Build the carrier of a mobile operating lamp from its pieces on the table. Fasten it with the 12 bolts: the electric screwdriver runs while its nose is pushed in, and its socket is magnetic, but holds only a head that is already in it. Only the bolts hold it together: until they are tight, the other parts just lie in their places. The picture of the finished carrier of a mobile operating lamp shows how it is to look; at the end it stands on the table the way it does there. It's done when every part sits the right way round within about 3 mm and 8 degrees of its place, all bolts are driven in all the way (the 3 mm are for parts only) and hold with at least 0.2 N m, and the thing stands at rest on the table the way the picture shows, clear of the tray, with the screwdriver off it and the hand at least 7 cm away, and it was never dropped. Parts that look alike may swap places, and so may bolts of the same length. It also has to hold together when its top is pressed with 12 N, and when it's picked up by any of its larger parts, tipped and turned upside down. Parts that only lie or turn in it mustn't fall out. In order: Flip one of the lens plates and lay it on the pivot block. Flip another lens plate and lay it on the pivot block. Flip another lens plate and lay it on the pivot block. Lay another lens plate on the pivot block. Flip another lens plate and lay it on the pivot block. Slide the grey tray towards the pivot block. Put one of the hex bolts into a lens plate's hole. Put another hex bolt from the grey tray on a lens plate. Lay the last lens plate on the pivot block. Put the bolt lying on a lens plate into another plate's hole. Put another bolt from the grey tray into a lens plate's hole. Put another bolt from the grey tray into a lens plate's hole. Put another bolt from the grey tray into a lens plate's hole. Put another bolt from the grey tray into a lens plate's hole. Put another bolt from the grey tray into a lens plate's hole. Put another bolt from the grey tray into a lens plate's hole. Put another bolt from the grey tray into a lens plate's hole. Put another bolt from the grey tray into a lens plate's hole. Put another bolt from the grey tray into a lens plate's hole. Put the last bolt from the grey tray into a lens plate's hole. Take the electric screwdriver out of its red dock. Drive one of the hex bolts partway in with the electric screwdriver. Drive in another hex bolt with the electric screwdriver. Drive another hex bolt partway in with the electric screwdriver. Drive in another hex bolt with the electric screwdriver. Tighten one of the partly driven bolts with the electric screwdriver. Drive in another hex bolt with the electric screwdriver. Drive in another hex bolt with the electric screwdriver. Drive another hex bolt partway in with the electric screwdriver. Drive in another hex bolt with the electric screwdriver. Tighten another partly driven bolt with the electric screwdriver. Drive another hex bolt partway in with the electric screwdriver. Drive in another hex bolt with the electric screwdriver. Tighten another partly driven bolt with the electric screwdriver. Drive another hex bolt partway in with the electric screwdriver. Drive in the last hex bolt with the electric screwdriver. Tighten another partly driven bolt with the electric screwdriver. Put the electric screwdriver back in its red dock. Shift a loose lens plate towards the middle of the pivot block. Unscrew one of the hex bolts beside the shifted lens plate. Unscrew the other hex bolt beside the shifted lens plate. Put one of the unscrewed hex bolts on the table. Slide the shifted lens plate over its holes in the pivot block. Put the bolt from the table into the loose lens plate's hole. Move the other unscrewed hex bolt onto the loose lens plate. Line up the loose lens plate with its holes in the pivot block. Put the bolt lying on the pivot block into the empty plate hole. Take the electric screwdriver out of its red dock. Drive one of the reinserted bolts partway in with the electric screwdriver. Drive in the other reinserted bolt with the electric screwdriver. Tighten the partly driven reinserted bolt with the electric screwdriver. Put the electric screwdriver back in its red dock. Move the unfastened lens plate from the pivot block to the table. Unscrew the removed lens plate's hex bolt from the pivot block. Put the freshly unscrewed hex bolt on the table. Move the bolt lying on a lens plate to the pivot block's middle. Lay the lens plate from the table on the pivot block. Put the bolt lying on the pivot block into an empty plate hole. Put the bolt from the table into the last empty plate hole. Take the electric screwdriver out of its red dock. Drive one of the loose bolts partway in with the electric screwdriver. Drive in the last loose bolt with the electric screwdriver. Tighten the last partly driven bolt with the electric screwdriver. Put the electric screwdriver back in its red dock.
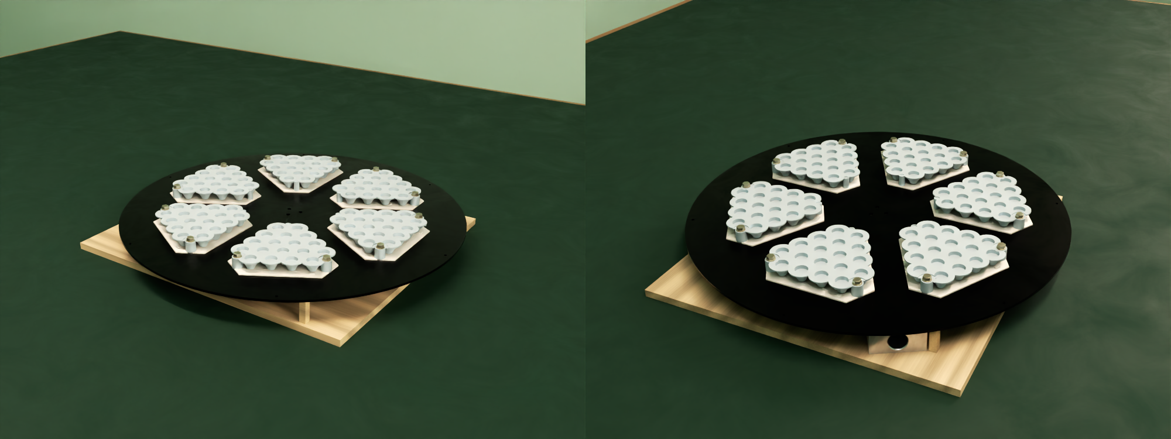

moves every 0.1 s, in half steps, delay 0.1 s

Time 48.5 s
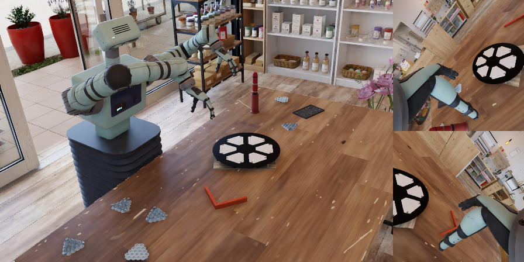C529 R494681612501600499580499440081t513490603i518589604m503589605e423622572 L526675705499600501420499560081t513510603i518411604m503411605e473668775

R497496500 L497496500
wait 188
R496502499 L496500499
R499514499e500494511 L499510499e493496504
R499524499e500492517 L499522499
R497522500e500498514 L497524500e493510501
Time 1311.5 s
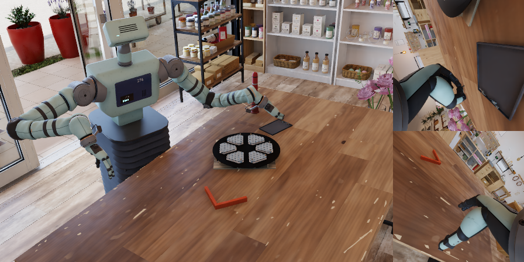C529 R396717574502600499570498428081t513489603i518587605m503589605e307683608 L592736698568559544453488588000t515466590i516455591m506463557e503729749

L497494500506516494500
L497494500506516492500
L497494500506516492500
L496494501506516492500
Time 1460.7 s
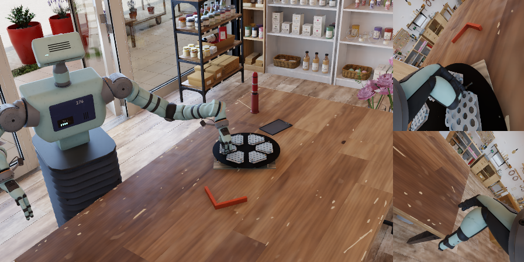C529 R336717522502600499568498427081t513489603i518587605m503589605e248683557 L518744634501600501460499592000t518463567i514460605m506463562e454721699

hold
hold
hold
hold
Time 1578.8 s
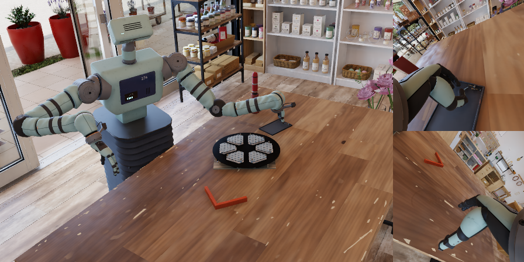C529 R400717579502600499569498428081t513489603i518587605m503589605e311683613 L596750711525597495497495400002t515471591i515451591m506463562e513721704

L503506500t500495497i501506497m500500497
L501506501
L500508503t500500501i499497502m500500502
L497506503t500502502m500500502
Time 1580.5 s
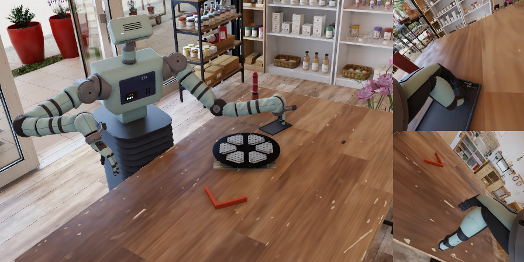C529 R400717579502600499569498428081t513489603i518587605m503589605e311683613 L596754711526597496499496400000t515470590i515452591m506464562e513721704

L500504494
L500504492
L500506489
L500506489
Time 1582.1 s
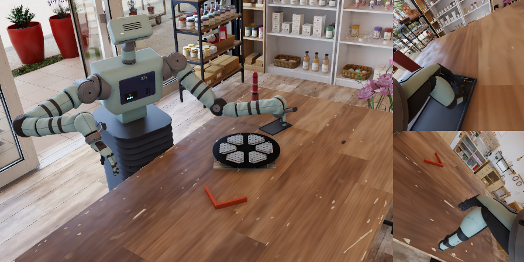C529 R399717579502600499569498428081t513489603i518587605m503589605e311683613 L596754707526597496499496400000t515466589i516454589m505464556e514719703

hold
Lt500498500
Lm500500499
Li500501500
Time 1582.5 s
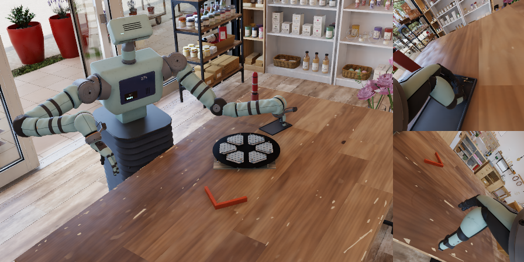C529 R399717579502600499569498428081t513489603i518587605m503589605e311683613 L596754707526597496499496400000t515466589i516454590m506463557e514719703

hold
hold
hold
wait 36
L500502500
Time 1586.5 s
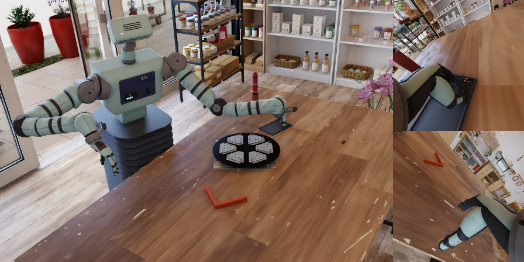C529 R399717579502600499569498428081t513489603i518587605m503589605e311683613 L596754707526597496499496400000t515466589i516454590m506463556e514719703

L500500500
L500496500m500499499
L500492500
L499490501t500499500
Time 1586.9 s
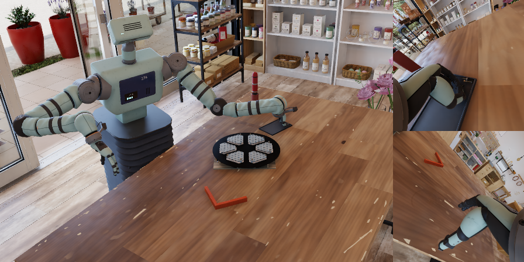C529 R400717579502600499569498428081t513489603i518587605m503589605e311683613 L596754707525597496499496400000t515466589i516454590m506463555e514719702

L499490501i500501500
L499492501m500500501
hold
hold
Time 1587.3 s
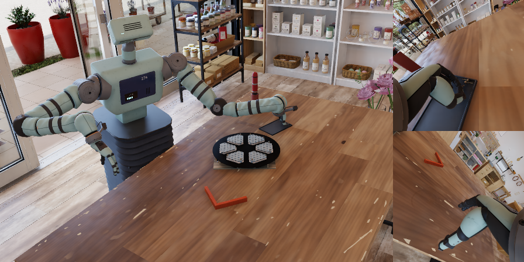C529 R400717579502600499569498428081t513489603i518587605m503589605e311683613 L596753707525597496499496400000t515466589i516454591m506463556e514719702

hold
hold
hold
Lm500501501
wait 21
Li500502499
hold
hold
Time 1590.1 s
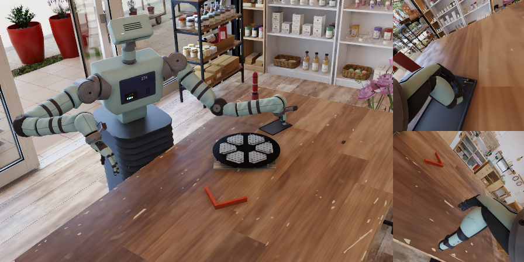C529 R400717579502600499569498428081t513489603i518587605m503589605e311683613 L596753707525597496499496400000t515466590i516454591m506464557e514719702

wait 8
L499494501
L501490501
L501486501499504501500
L499484501501508504500
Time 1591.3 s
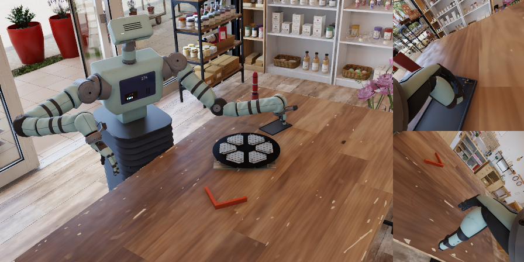C529 R400717579502600499569498428081t513489603i518587605m503589605e311683613 L597752707525597495498496400000t515466590i516454591m506464557e514718702

L499488501501510507500
L500492503503514509500
L500494503503516509500
L500494503503516509500
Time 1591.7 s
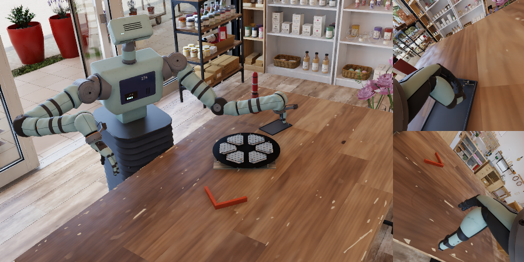C529 R400717579502600499569498428081t513489603i518587605m503589605e311683613 L597750707519598495489497401000t515466590i516454591m506464557e514718703

L499492501503516509500
L500492500501516510500
L500492500501516510500
L499492501503516509500
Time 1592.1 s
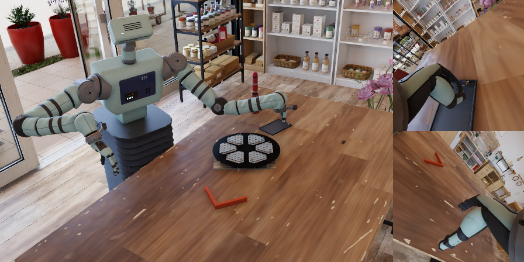C529 R400717579502600499569498428081t513489603i518587605m503589605e311683613 L597749707511599495477497403000t515466590i516454591m506464557e515718703

L497492503503516509500
L497494503503514509500t499500500
L500494503503514509500
L500492503503516511500
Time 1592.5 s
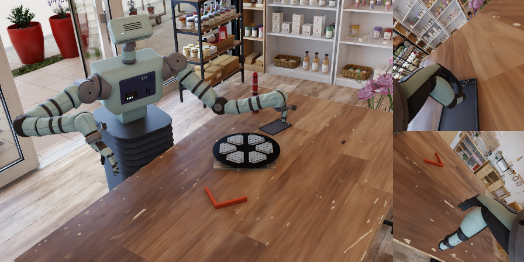C529 R400717579502600499569498428081t513489603i518587605m503589605e311683613 L597748707504600496466498406000t515466590i516454591m506464557e516718704

L499492501503516511500t500499500
L500492500503516509500
L500494500503516509500
L500494503501516510500
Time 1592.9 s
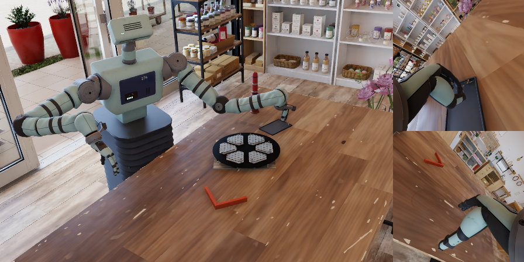C529 R400717579502600499569498428081t513489603i518587605m503589605e311683613 L597747707496600499455497411000t515466590i516454591m506464557e517717705

L500494503501516510500
L499492501503516509500
L499494501503516509500
L499494501503516509500
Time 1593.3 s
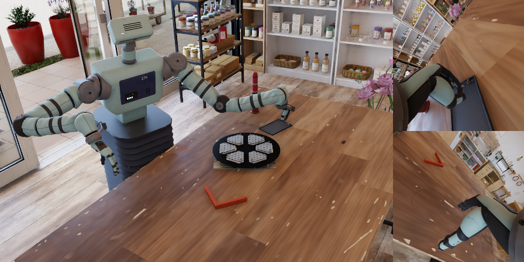C529 R400717579502600499569498428081t513489603i518587605m503589605e311683613 L597746707488599501444495417000t515466590i516454591m506464557e518717706

L500492503503516509500
L501492501503514509500
L500494500503514509500
L500494500504516507500e507496510
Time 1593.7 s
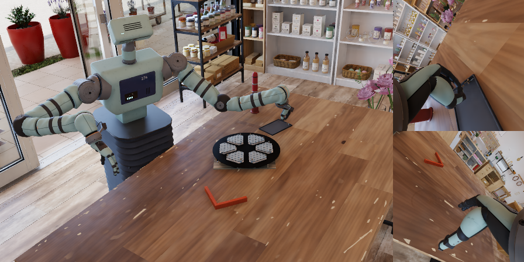C529 R400717579502600499569498428081t513489603i518587605m503589605e311683613 L598745707482598506435492424000t515466590i516454591m506464557e519716707

L500494500506516506500
L500494500507516504500
L499492499508516506500
L496492499508516506500
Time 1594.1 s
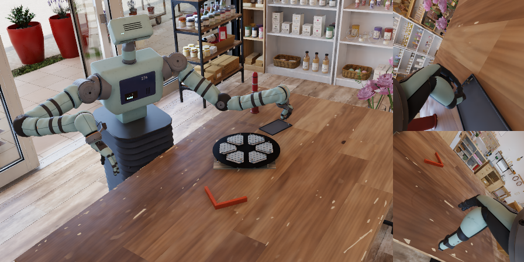C529 R400717579502600499569498428081t513489603i518587605m503589605e311683613 L598744707479597513427493433000t515466590i516454591m506464557e520716709

L497494497507516504500
L499494499507516504500
L499494501508516506500
L499494501508516506500
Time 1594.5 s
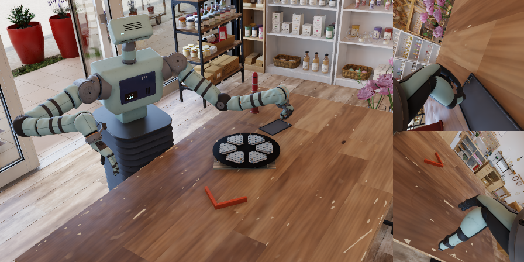C529 R400717579502600499569498428081t513489603i518587605m503589605e311683613 L598743706477595522419494442000t515466590i516454591m506464557e520716710

L499494501507516504500
L499494501506516506500
L500494500508514506500
L499492499508514506500
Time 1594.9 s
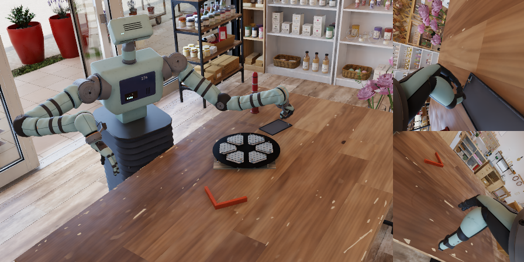C529 R400717579502600499569498428081t513489603i518587605m503589605e311683613 L598742706476592531413493452000t515466590i516454591m506464557e520716711

L497492500507516504500
L497494500507516504500
L497494500508516506500
L499494501508516506500
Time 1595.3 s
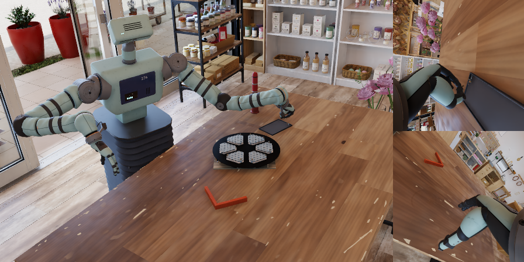C529 R400717579502600499569498428081t513489603i518587605m503589605e311683613 L598741706477589539408492462000t515466590i516454591m506464557e520717712

L499494501508516506500
L497494500507516504500
L497494500507516504500
L499494501508516506500
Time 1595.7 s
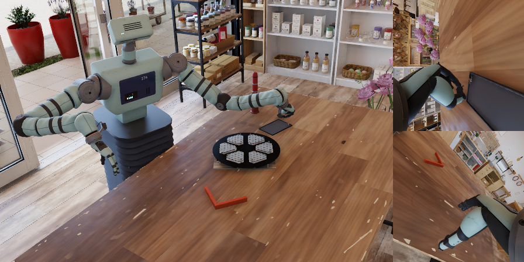C529 R400717579502600499569498428081t513489603i518587605m503589605e311683613 L598740706479585548404491474000t515466590i516454591m506464557e520718713

L499496501508514506500
L499496501507514504500
L499494501507516504500
L497494500508516503500
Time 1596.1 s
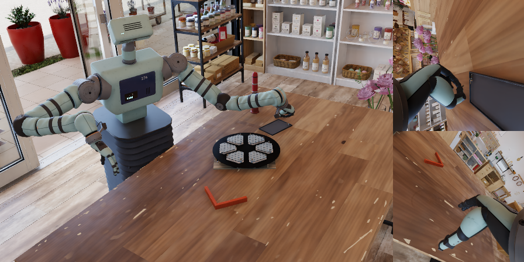C529 R400717579502600499569498428081t513489603i518587605m503589605e311683613 L598740706481581556402488484000t515466590i516454591m506464557e520718715

L497494500508516500500t501499500e500506517
L497494500510516499500
L497494500510516499500
L497494500510516499500
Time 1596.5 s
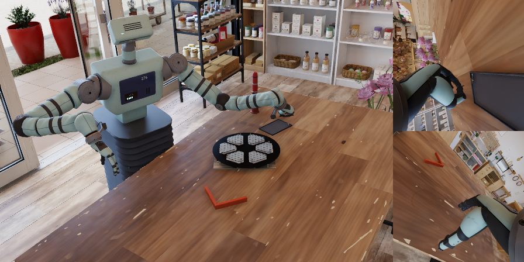C529 R400717579502600499569498428081t513489603i518587605m503589605e311683613 L598739705489576564401489496000t515466590i516454591m506464557e519720719

L497494500508514500500
L497494500507514499500
L496494501509516497500
L496492501510516499500
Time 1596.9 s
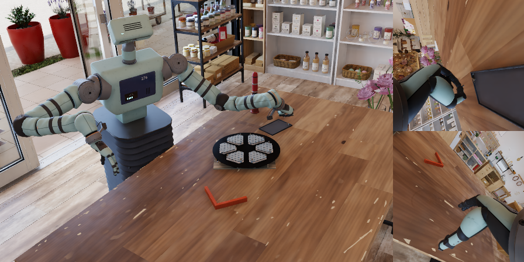C529 R400717579502600499569498428081t513489603i518587605m503589605e311683613 L598738705498572569401490507000t515466590i516454591m506464557e518722722

L496492501510516499500
L497494500510516499500
L496494501508516500500
L496494501508516500500
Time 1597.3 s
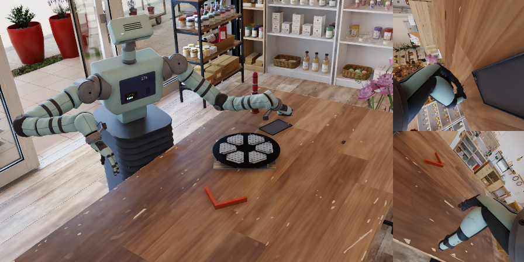C529 R400717579502600499569498428081t513489603i518587605m503589605e311683613 L598737704507566575402490519000t516466590i516454591m506464557e518723726

L497496503510514499500
L497496503510514499500
L497494503510516499500
L496494501510516499500
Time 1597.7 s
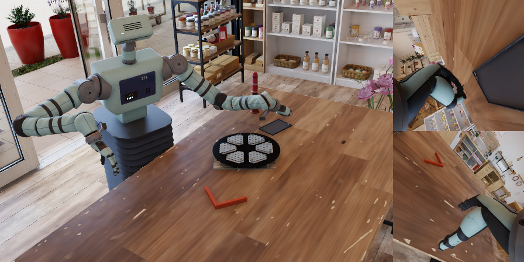C529 R400717579502600499569498428081t513489603i518587605m503589605e311683613 L597736704517560578405488529000t516466590i516454591m506464557e517724731

L497494500507516499500
L499494501508516500500
L499494501510516499500t499499500
L497494503510516499500e505492526
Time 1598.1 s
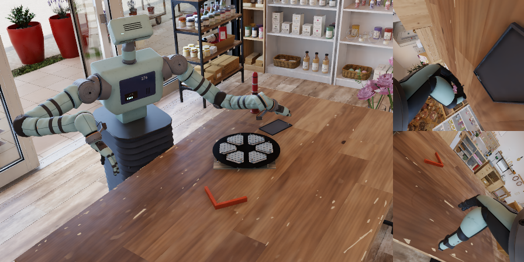C529 R400717579502600499569498428081t513489603i518587605m503589605e311683613 L597735704527554579409486540000t516466590i516454591m506464557e517724736

L497494503508516500500
L494494503507516499500
L487492498504516499500
L482490493503516500500
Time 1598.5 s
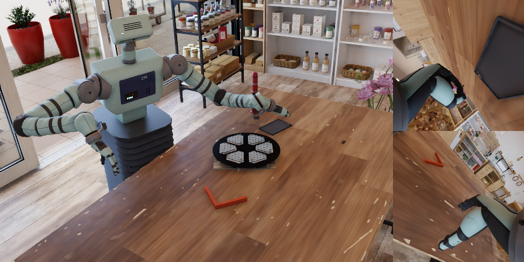C529 R400717579502600499569498428081t513489603i518587605m503589605e311683613 L596735703538549579415484551000t515466591i516454591m506464557e517723742

L476488490501516499500
L473486490500518500500
L473486490500518500500
L476486490500516500500
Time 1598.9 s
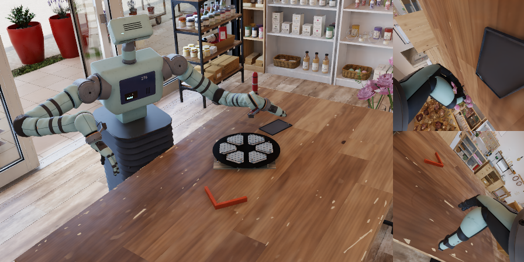C529 R400717579502600499569498428081t513489603i518587605m503589605e311683613 L591732701548548573423484562000t515466591i516455591m506464557e515724747

L486490494
L497494500500502500500
L500498500
Lt501498499
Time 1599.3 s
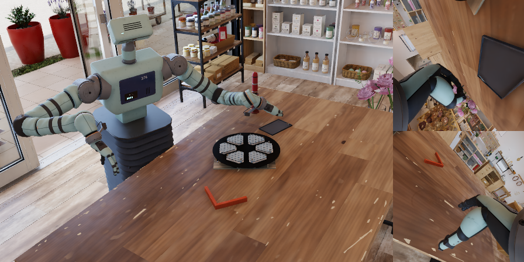C529 R400717579502600499569498428081t513489603i518587605m503589605e311683613 L589731699553548570426484566000t515466591i516455591m506464557e515724748

hold
hold
L494496500500504500500
L484496496500510500500
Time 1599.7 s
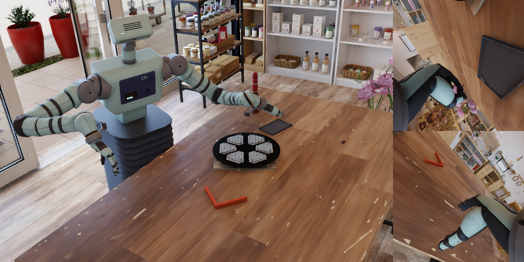C529 R400717579502600499569498428081t513489603i518587605m503589605e311683613 L589731699553548570427484566000t515466591i516455591m506464557e515724748

L476496493500516500500
L475498491500518500500
L476500490500518500500
L475500488500518500500e500492525
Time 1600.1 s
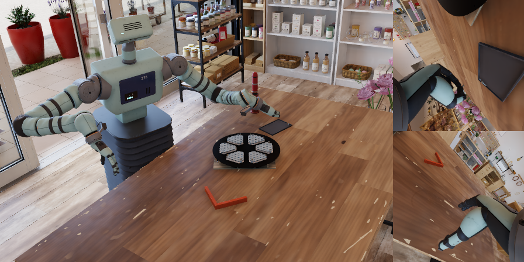C529 R400717579502600499569498428081t513489603i518587605m503589605e311683613 L584731696561548563435484574000t515466591i516455591m506464557e513724753

L473500490500518500500
L475500488500518500500
L477500488499516501500
L482500493499512501500i500501500
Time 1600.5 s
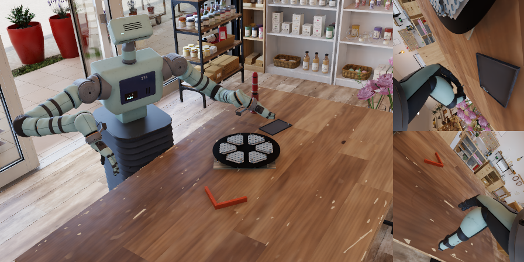C529 R400717579502600499569498428081t513489603i518587605m503589605e311683613 L579732693569548554446484583000t515466591i516455591m506464557e513723758

L489498497500508500500
L496498499500504500500
Li500502499
Lt500498499
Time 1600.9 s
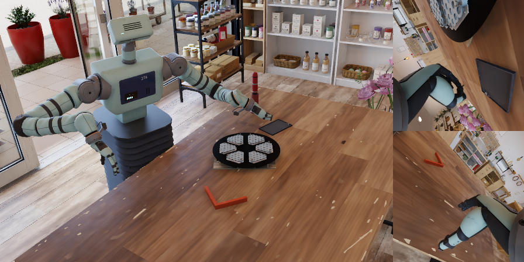C529 R400717579502600499569498428081t513489603i518587605m503589605e311683613 L577732692572548551451484585000t515465590i516454591m506464557e513722760

L499496501
hold
B500499500
B501494500
B503484500
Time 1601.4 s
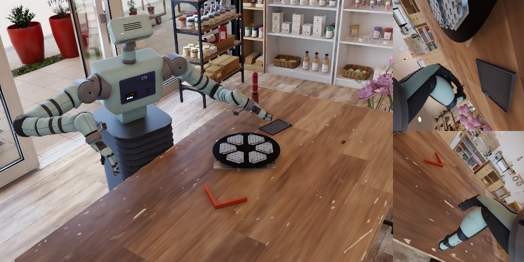C529 R400717579502600499569498428081t513489603i518587605m503589605e310683613 L577732692572548551451484585000t515465590i516454591m506464557e512722759

B504473500
B506463499
B507455499
B508448499
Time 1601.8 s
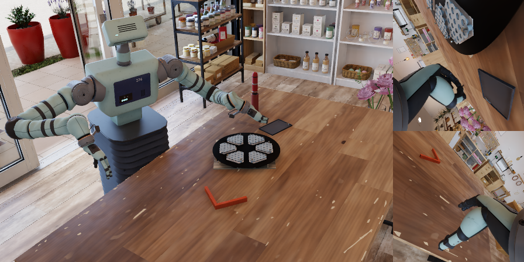C529 R389717570502600499569498428081t513489603i518587605m503589605e299684602 L567732682572548550451484586000t515465590i516454591m506464557e500723747

B510442499
B510438499
B510436499
B510436499
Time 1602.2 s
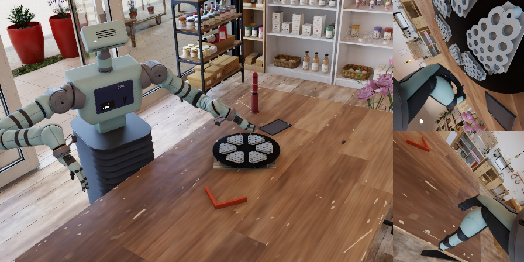C529 R370717552502600499569498428081t513489603i518587605m503589605e278683584 L547732663572548550451484586000t515465590i516454591m506464557e480722729

B510437499
B510441499
B509447499
B508453499
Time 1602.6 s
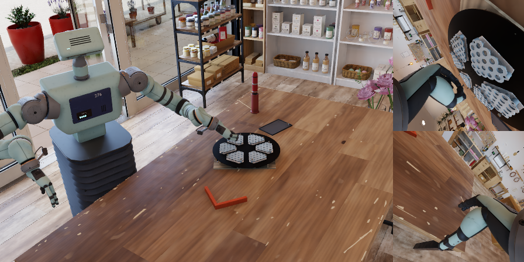C529 R348717532502600499569498427081t513489603i518587605m503589605e259683566 L526732644572548550451484586000t515465590i516454591m506464557e461722710

B506461499
B504471500
B503482500
B501492500
